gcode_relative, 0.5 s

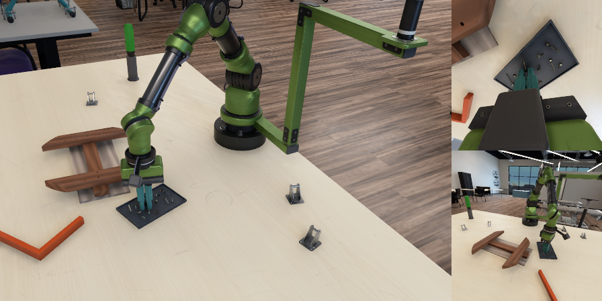R 386 200 15, -1 0 -100, -96 28 1, 6. Camera 602 977 674, -42 -74 -54, -88 47 3

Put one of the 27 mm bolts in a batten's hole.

G91 G1 X1.8 Y-5.0 Z17.7 A0.9 B0.5 C0.0 S0.0
